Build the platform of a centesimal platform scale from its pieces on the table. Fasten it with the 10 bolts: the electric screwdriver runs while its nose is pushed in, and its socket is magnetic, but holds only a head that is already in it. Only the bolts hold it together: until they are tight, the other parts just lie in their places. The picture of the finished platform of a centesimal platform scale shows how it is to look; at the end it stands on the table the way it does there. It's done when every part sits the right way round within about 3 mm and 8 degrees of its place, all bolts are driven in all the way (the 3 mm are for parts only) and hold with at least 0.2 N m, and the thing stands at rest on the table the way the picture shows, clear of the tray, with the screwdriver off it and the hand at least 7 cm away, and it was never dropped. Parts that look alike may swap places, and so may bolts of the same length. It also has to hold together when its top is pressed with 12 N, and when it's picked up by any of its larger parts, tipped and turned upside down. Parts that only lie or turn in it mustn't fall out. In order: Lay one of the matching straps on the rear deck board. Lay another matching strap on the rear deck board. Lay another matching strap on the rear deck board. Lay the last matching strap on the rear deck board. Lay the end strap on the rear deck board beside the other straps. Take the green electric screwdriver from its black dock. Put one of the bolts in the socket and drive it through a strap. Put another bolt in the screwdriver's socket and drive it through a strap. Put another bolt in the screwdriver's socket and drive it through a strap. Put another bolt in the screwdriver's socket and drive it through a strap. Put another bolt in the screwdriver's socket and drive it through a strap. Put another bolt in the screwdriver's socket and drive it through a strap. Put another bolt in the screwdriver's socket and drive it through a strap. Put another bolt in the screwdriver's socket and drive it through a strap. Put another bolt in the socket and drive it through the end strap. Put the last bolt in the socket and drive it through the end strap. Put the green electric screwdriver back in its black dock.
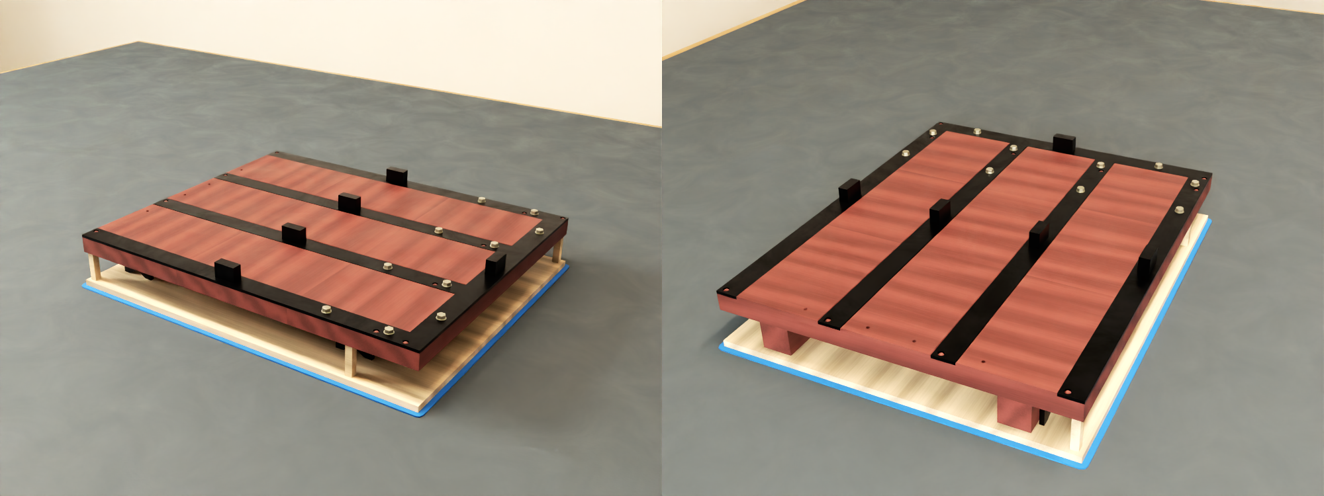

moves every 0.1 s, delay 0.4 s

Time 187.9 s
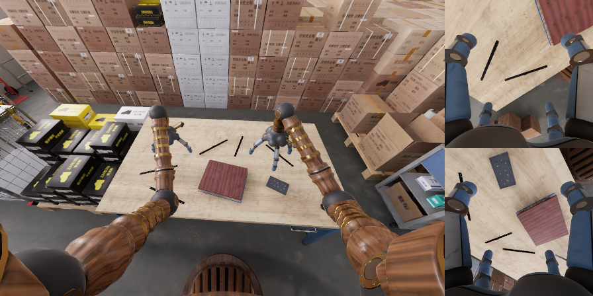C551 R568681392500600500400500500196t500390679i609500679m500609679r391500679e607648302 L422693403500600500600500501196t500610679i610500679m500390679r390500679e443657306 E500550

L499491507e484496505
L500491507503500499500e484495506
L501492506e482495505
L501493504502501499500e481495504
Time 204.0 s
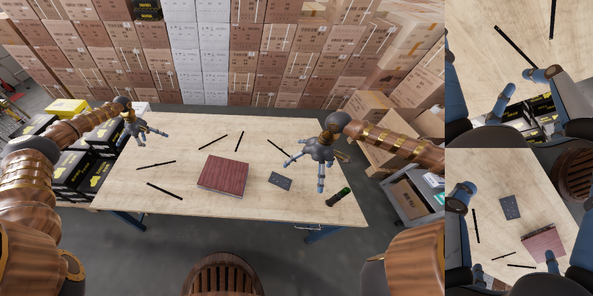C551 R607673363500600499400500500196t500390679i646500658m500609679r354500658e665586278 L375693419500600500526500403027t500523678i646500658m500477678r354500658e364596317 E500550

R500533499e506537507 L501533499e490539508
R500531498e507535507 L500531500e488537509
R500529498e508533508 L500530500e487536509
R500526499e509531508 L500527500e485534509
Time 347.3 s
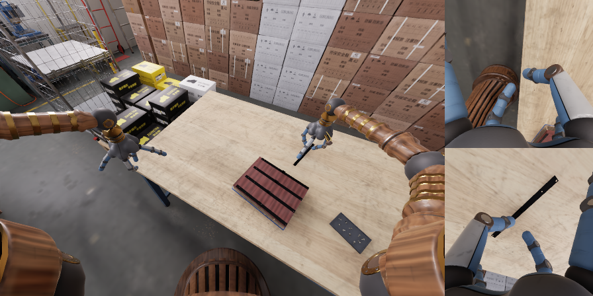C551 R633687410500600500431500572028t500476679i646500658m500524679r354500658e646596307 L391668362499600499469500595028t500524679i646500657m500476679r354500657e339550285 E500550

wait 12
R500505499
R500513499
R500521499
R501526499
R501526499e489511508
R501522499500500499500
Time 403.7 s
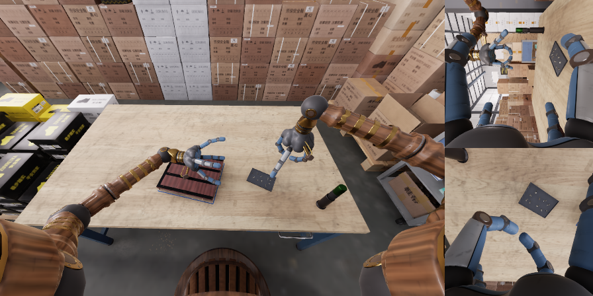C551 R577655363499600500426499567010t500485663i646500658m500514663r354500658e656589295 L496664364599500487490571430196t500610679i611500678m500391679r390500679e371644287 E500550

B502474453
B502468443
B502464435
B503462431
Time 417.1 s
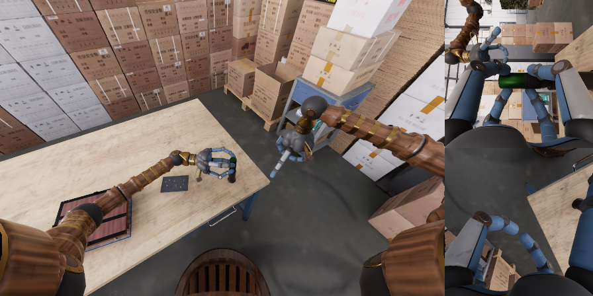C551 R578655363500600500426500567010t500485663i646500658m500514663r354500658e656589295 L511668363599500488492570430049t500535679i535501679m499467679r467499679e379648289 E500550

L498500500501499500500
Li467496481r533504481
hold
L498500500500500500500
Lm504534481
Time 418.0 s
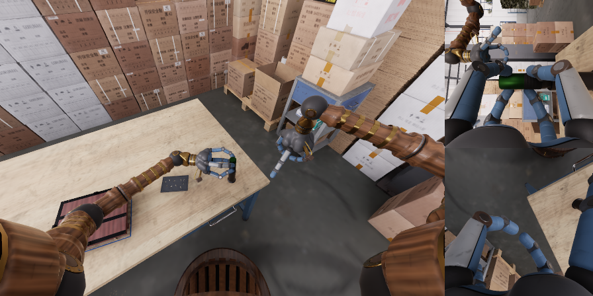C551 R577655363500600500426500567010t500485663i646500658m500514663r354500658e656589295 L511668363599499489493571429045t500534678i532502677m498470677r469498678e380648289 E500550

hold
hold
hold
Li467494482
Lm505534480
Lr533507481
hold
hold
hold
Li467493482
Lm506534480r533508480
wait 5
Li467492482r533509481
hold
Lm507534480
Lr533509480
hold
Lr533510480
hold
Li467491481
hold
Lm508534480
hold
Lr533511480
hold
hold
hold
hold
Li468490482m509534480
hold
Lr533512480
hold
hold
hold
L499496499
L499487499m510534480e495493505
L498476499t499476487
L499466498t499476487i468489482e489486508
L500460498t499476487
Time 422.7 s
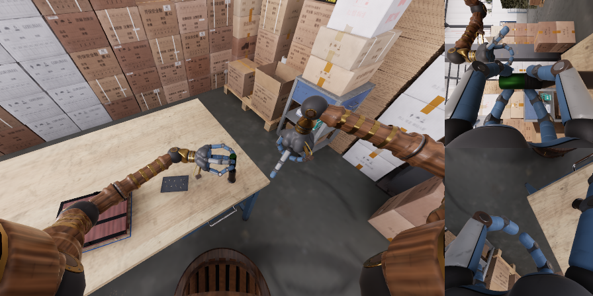C551 R578655363500600500426500567010t500485663i646500658m500514663r354500658e656589295 L511657363599500489492571430045t500534678i532501678m498470678r469499678e374642291 E500550

L494455500t499476487m511533480
L487456501t499476487
L476462502500501499500t499476487e492494497
L466467504500502499500t499476487i468488482
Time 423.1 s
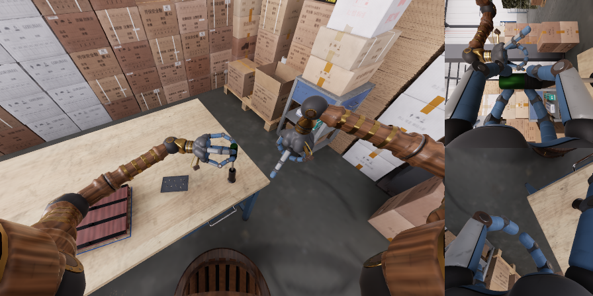C551 R578655363500600500426500567010t500485663i646500658m500514663r354500658e656589295 L511641363599500489492571430045t500534678i532501678m498470678r469499678e370636294 E500550

L462471506500502499500
L462472507500502499500t499476487e494497495
L462472508500502499500t499476487
L462472508500502499500t499476487m512533480
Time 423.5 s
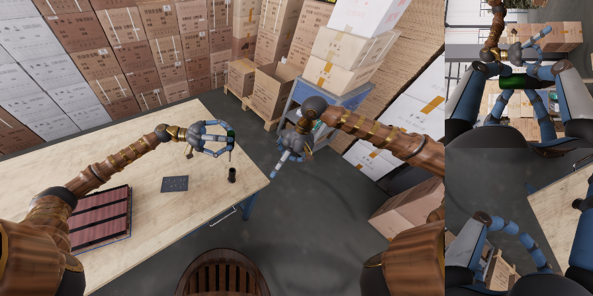C551 R577655363500600500426500567010t500485663i646500658m500514663r354500658e656589295 L505622364599501489492571430045t500534678i532501678m498470678r469499678e364629295 E500550

L463473507500502499500t499476487e499499499
L466475506500502499500t499476487r533514480
L471478504t499476487
L476481502500501499500t499476487
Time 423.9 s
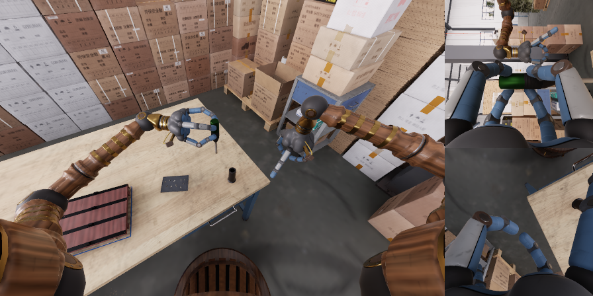C551 R578655363500600500426500567010t500485663i646500658m500514663r354500658e656589295 L486608368599500486490570430045t500534678i532501678m498470678r469499678e359624291 E500550

L482487501t499476487
L488491501500501500500t499476487
L495496500500501500500t499476487i468487482
Lt499476487m513533480
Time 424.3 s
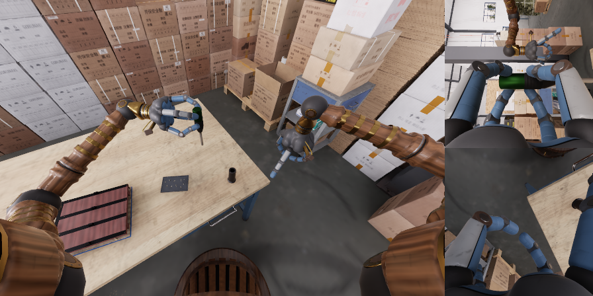C551 R578655363500600500426500567010t500485663i646500658m500514663r354500658e656589295 L472598370599500484489570430044t500534678i532501677m498470678r469499678e357623290 E500550

Lt499476487
Lt499476487
Lt499476487r533515480
Lt499476487
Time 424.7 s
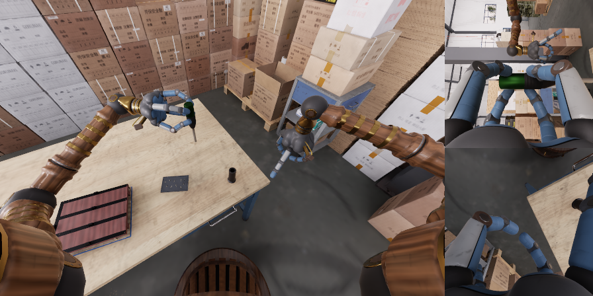C551 R578655363500600500426500567010t500485663i646500658m500514663r354500658e656589295 L468595371599500483488570430044t500534678i532501677m498470678r469499678e356622291 E500550

Lt499476487
Lt499476487i468487481
Lt499476487 B500500505
Lt499476487 B500500515
Lt499476487 B500500526
Lt499476487m514533480 B501500536
Lt499476487i468486482 B501500546
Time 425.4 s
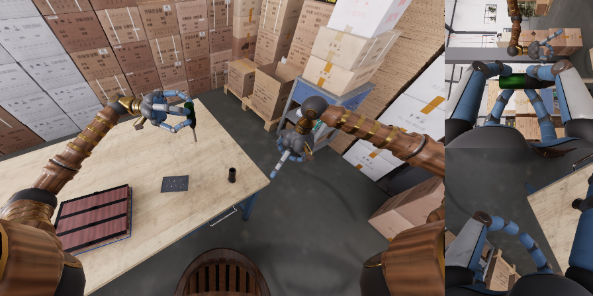C551 R578655363500600500426500567010t500485663i646500658m500514663r354500658e656589295 L468595371598500483488570430044t500534678i532501677m498470678r469499678e356622291 E500550

L498499499t499476487 B501500556
Lt499476487i468486481m514533479 B501500563
Lt499476487r533516480 B501500569
Lt499476487 B501501573
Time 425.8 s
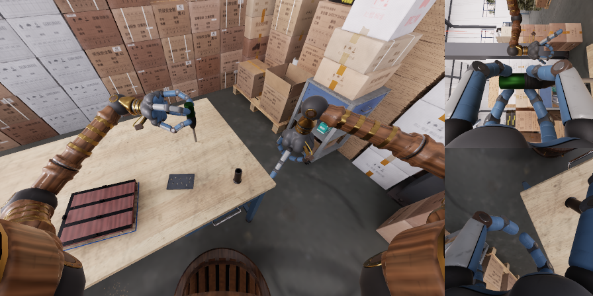C551 R578655363500600500426500567010t500485663i646500658m500514663r354500658e656589295 L468595371598500483488570430044t500534678i532501677m498470678r469499678e356622291 E500550

Lt499476487 B501501576
Lt499476487 B501500576
Lt499476487m515533480 B501500576
Lt499476487 B501500573
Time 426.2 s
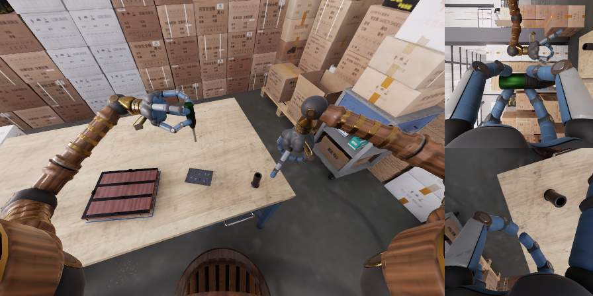C551 R578655363500600500426500567010t500485663i646500658m500514663r354500658e656589295 L468595371598500483488570430044t500534678i532501677m498470677r469499678e356622290 E500550

Lt499476487 B500500569
Lt499476487 B500500563
Lt499476487 B501500555
Lt499476487 B501500546
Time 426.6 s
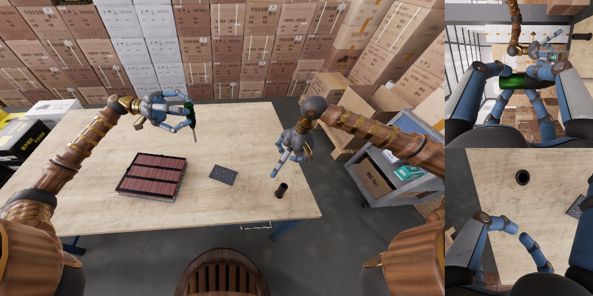C551 R578655363500600500426500567010t500485663i646500658m500514663r354500658e657589295 L468595371598500483488570430044t500534678i532501677m498470677r469500678e356622290 E500550

Lt499476487 B501500537
Lt499476487i468485482 B501500527
Lt499476487 B500500515
Lt499476487
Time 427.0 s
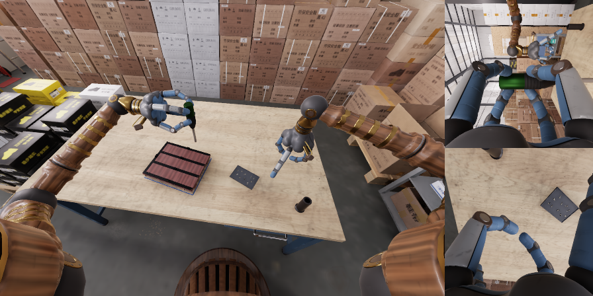C551 R578655363500600500426500567010t500485663i646500658m500514663r354500658e656589298 L468595371599499483488570430044t500534678i532501677m498470677r469500678e355622288 E500550

Lt499476487i468485481m516533480r533516480
Lt499476487
Lt499476487
Lt499476487
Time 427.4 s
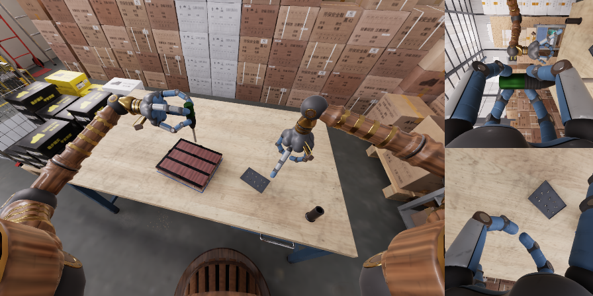C551 R578655363500600500426500567010t500485663i646500658m500514663r354500658e657589295 L468595371599499483488570430044t500534678i532501678m498470677r469500678e357622290 E500550

Lt499476487r533517480
Lt499476487
Lt498475487
Lt498475486
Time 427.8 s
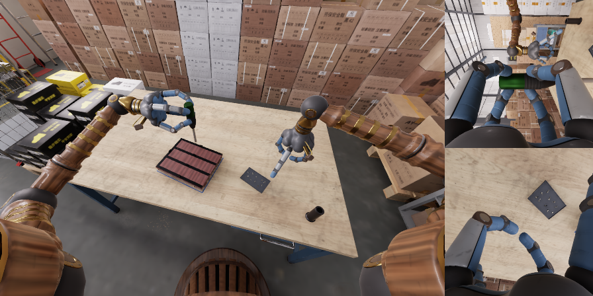C551 R578655363500600500426500567010t500485663i646500658m500514663r354500658e656589295 L468595371599500483488570430044t500534678i532501678m498470677r469500678e356622291 E500550

Lt498475486
Lt498475486
Lt498475487i468484481m517533480
Lt498476487
Lt498476487
Lt498475486
Lt498475486
Lt498475486
Lt498476486m517533479
Lt498476486
Lt498476487
Lt498476487
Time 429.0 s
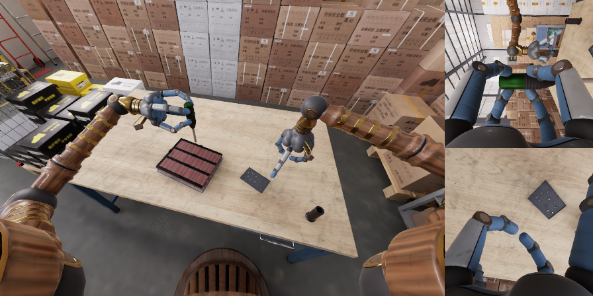C551 R578655363500600500426500567010t500485663i646500658m500514663r354500658e656589295 L468595371598500483488570430044t500534677i532501677m498470677r469500678e356622291 E500550

Lt498476487
Lt498476487
Lt498476487m518533479r533518479
Lt498476487
Lt498476487
Lt498476487
Lt498476487i468483481
Lt498476487
Lt498476487
Lt498476487
Lt498476487
Lt498476487
Lt498476487
Lt498476487
Lt498476487
Lt498476487m519533479
Lt498476487
Lt498476487
Lt498476487
Lt498476487
Lt498476487
Lt498476487
Lt498476487
Lt498476487
Lt498476487
Lt498476487i468482481
Lt498476487
Lt498476487
Lt498476487
L498499498t498476487
L491498495500498500500t498476487e503511494
L486498493500497500500t498476487e505517488
L487499494500498500500t498476487
L490499496500498500500t498476487
Lt498476487
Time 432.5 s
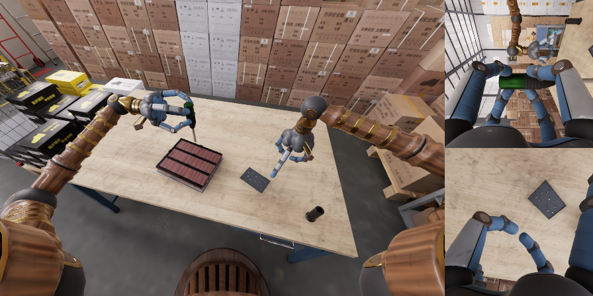C551 R578655363500600500426500567010t500485663i646500658m500514663r354500658e656589295 L468595371599500483488570430044t500534677i532501678m499470678r469500678e356622290 E500550

Lt498476487
Lt498476487
Lt498476487
Lt498476487
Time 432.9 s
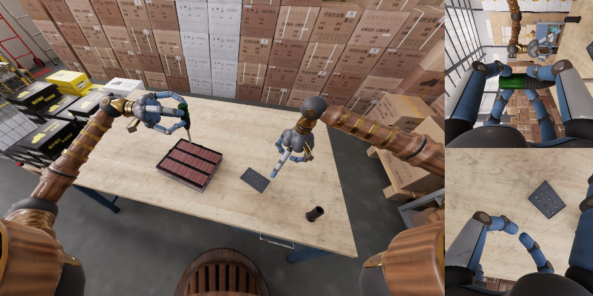C551 R578655363500600500426500567010t500485663i646500658m500514663r354500658e657589295 L462595369599500487491570429044t500534677i532501678m499470678r469500678e357627285 E500550

Lt498476487
Lt498476487
Lt498476487
Lt498476487
Lt498476487
Lt498476487
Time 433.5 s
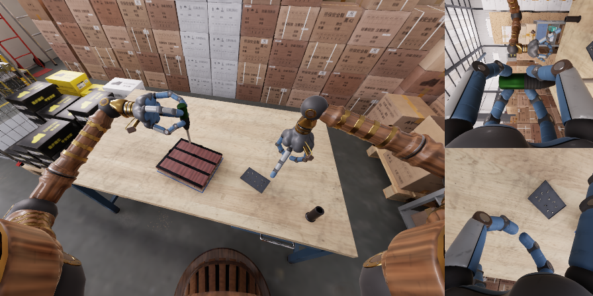C551 R578655363500600500426500567010t500485663i646500658m500514663r354500658e656589295 L462595369599500487491570429044t500534677i532501678m498470678r469500678e356627285 E500550

Lt498476487
Lt498476487
Lt498476487i468481481
Lt498476487
Lt498476487
Lt498476487
Lt498476487
Lt498476487
Lt498476487
Lt498476488
Lt498476488
Lt498476487
Lt498476487
Lt498476487
Lt498476487
Lt498476487
Lt498476487
Lt498476487
Lt498476487
Lt498476487
Lt498476487
Lt498476487
Lt498476487
Lt498476487
Lt498476487
Lt498476487
Lt498476487
Lt498476487
Lt498476487
Lt498476487
Lt498476487
Lt498476487
Lt498476487
Lt498476487
Lt498476487
Lt498476487
Lt498476487
Lt498476487
Lt498476487
Lt498476487
Lt498476487
Lt498476487
Lt498476487
Lt498476487
Lt498476487
Lt498476487
Lt498476487
Lt498476487
Lt497476487
Lt497476487
Lt497476487
Lt497476487
Lt497476487
Lt497476487
Lt497476487
Lt497476487
Lt497476487
Lt497476487
Lt497476487
Lt497476487
Lt497476487
Lt497476487
Lt497476487
Lt497476487
Lt497476487
Lt497476487
Lt497476487
Lt497476487
Lt497476487
Lt497476487
Lt497476487
Lt497476487
R495504499500502500500 L505497500t497476487
R489512499500505500500 L514493502t497476487
R481521499500509500500 L525490505500501500500t497476487
R475528498500512500500 L535488507t497476487e510492526
R471532498501514500500 L540486508t497476487
R468533499501514500500 L541484507500501500500t497476487e513489530
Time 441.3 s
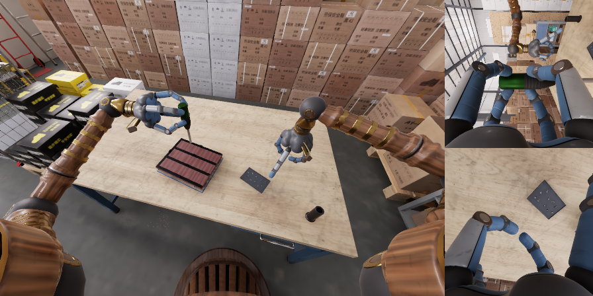C551 R576657363500600500427500569010t500485663i646500658m500514663r354500657e656590296 L464595370599500487491570429044t500534677i532501678m498470677r469500678e357627285 E500550

R467533499501515500500 L542483507t497476487
R469533499501515500500e477526515 L543483509t497476487e518488531
R470533498500514500500 L543484509501500499500t497476487e519487531
R470532498501514500500 L543484508t497476487
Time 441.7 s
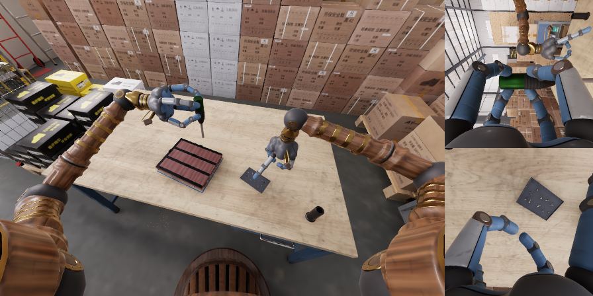C551 R563672363500600500444500583010t500485663i646500658m500514663r354500657e647602302 L481589374599500485489570429044t500534677i532501678m498470677r469500678e362622299 E500550

R475531498501513501500 L539486507500500499500t497476487
R484528498501511501500 L531488505t497476487e517490522
R492523498501509500500 L523490503t497476487
R498517498501506500500 L516492502t497476487
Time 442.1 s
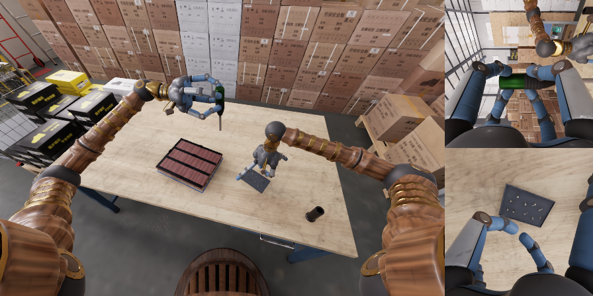C551 R551685363501600499462501592010t500485663i646500658m500514663r354500657e640611307 L498583377599500483488571430044t500534677i532501678m498470677r469500678e368618309 E500550

R500510498501503500500 L509495501500500500500t497476487
R500503499 Lt497476487
Lt497476487
Lt497476487
